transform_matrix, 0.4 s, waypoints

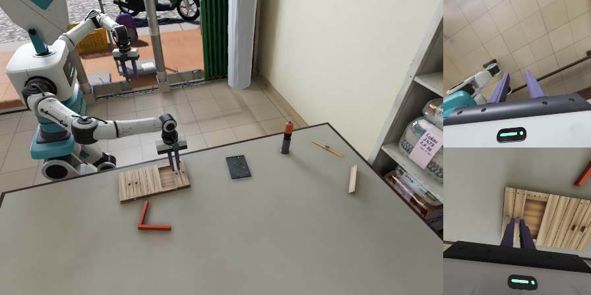R 533 -435 819, 0 0 -100, -100 -2 0, 14. L 400 171 993, 1 0 -100, 95 -30 1, 43. Base. Camera 500 -1392 1761, 19 72 -66, 96 -27 -2
right matrix: 0.022 -1.000 0.004 0.533 -1.000 -0.022 0.000 -0.435 0.000 -0.004 -1.000 0.819; gripper: 0.014
left matrix: 0.302 0.953 0.007 0.400 0.953 -0.302 0.000 0.171 0.002 0.007 -1.000 0.993; gripper: 0.043
base: 0.000 0.000 0.000

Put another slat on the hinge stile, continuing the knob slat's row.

right matrix: 0.021 -1.000 0.002 0.478 -1.000 -0.021 0.003 -0.386 -0.003 -0.002 -1.000 0.954
left matrix: 0.302 0.953 0.008 0.400 0.953 -0.302 0.000 0.171 0.002 0.007 -1.000 0.993
